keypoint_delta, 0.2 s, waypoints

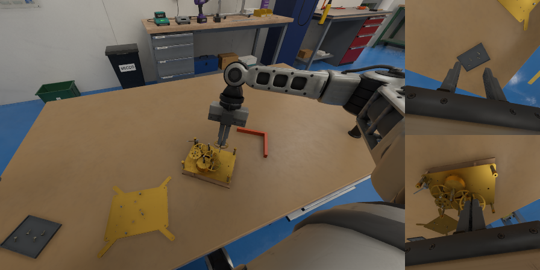R 64 369 341, -13 95 -28, 96 6 -26, 2. L -432 291 138, 0 100 0, 55 0 -83, 42. Base. Head -25 45. Camera 487, 0 71 71, 100 0 0

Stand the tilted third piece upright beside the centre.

R491497478519509532511508535 L500500500 B500500500 E501500
